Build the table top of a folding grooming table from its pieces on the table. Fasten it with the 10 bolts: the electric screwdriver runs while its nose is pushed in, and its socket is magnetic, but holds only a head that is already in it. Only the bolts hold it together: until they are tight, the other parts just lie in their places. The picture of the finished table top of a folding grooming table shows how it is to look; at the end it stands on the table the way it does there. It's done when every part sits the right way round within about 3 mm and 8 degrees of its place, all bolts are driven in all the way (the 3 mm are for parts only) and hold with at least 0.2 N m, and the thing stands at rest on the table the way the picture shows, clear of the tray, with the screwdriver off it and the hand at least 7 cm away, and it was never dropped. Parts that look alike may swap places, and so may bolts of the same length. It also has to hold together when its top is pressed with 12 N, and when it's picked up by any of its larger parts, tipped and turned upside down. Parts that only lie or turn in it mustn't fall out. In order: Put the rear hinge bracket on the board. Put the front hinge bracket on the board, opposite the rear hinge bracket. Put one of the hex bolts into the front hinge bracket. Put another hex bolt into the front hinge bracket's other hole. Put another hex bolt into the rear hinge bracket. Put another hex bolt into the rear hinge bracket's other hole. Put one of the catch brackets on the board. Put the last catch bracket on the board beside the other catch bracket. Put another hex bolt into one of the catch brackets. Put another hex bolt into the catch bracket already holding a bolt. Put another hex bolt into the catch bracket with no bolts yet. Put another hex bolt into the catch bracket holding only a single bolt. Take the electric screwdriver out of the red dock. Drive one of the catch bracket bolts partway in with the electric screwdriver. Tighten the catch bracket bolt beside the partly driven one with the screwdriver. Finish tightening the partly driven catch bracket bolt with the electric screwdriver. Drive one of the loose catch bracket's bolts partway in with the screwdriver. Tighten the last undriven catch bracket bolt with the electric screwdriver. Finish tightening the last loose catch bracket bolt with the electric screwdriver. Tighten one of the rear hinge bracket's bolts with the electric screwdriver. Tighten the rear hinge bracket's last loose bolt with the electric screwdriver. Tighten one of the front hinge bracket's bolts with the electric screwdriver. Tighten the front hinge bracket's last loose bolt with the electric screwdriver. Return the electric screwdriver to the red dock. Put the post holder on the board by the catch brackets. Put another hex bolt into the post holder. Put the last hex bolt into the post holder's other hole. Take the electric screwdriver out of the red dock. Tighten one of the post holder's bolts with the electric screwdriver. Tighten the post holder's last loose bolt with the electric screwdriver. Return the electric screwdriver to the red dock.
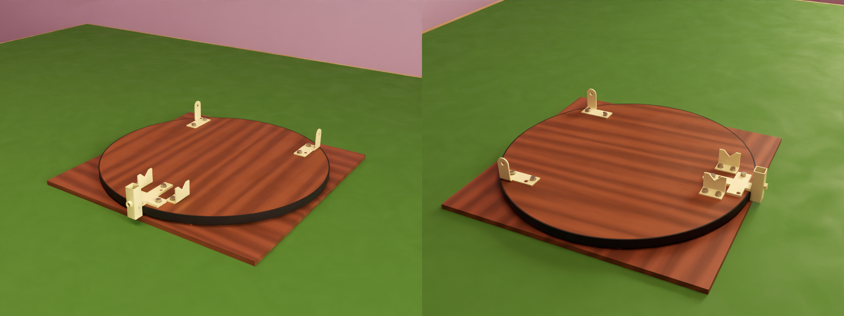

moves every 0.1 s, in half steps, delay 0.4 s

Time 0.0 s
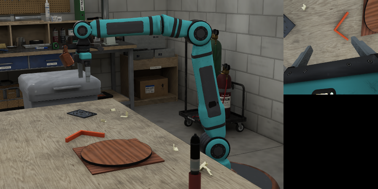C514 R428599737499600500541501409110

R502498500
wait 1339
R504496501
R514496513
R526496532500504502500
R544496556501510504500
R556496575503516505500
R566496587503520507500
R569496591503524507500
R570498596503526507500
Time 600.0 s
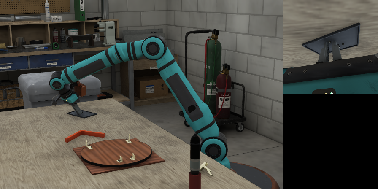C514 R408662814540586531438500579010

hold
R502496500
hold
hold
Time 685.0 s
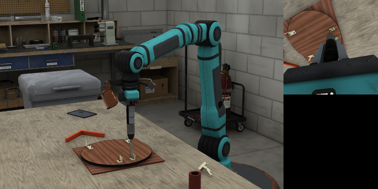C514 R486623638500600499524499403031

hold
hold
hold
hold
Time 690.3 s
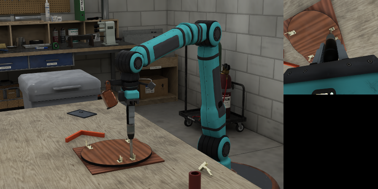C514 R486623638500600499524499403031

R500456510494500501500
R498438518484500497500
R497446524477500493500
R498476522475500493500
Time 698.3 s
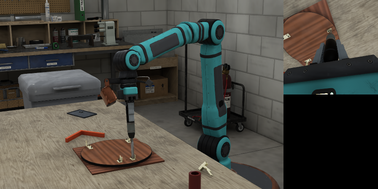C514 R486622642505598480524480405031

R507494477519500506500
R507496477519500506500
R506496479517500506500
R504494489
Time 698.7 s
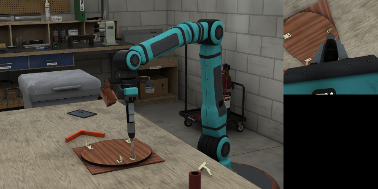C514 R486622640504599485524485404031

hold
hold
hold
hold
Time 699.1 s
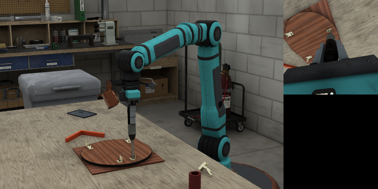C514 R487622635500600498525498403031

hold
hold
R502496502
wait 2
R499496504
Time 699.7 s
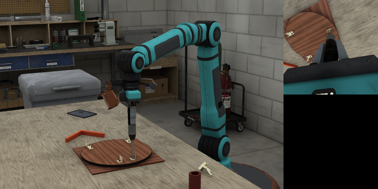C514 R487622634500600499525499403031

hold
R499498504
R500498502
R502498500
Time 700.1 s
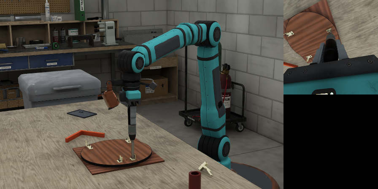C514 R487622634500600499525499403031

hold
R504498503
R501498504
hold
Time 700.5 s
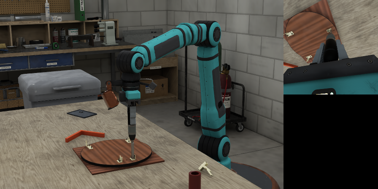C514 R487622635500600499525499403031

R499498504
hold
R500498502
R500498500
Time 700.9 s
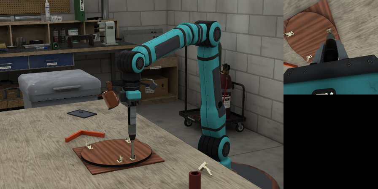C514 R487622635500600499525499403031

hold
R504498501
R505498503
R505498505
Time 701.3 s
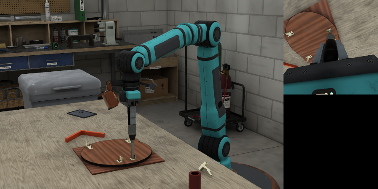C514 R487622635500600499525499403031

R501498506
R499500504
R498502502
R500504500
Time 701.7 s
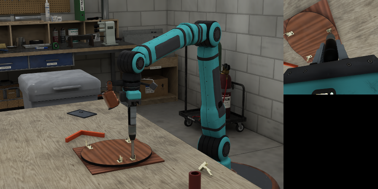C514 R487622634499600499525500403031

R500506502
R502506502
R502506502
hold
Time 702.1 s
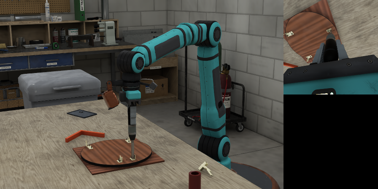C514 R487622635500600499525499403031

hold
R500504502
hold
R500506502
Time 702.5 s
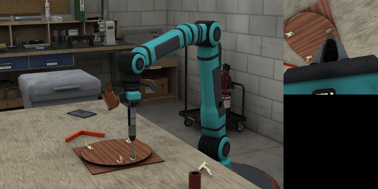C514 R487623635500600499525499403031

hold
hold
hold
hold
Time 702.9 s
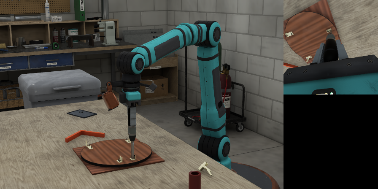C514 R487623635500600499525499403031

hold
hold
R502504502
hold
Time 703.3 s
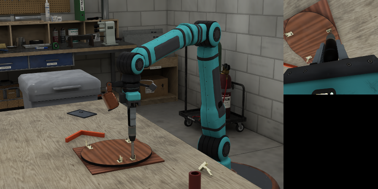C514 R487623635500600499525499403031

R500504502
R500504502
hold
R502504502
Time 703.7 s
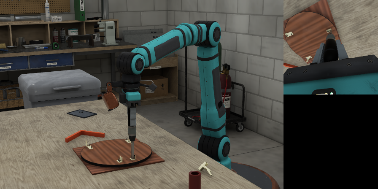C514 R487623635500600499525499403031

R502504502
hold
hold
R500506502
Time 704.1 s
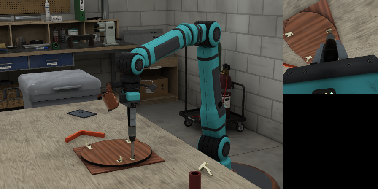C514 R487624634500600499525499403031

hold
hold
hold
hold
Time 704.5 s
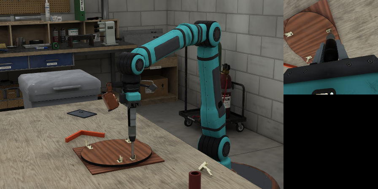C514 R487624635500600499525499403031

hold
hold
hold
hold
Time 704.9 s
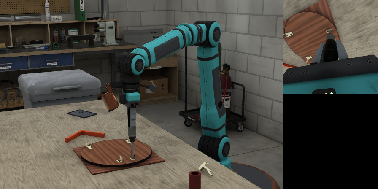C514 R487624635500600499525499403031

hold
hold
hold
hold
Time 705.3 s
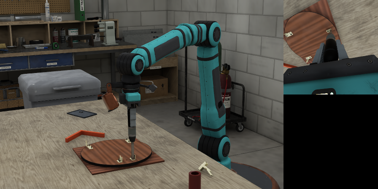C514 R487624634500600499525499403031

hold
hold
hold
hold
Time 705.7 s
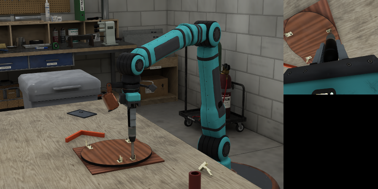C514 R487624634500600499525499403031

hold
hold
hold
hold
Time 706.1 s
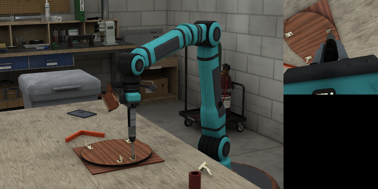C514 R487624634500600499525499403031

hold
hold
hold
hold
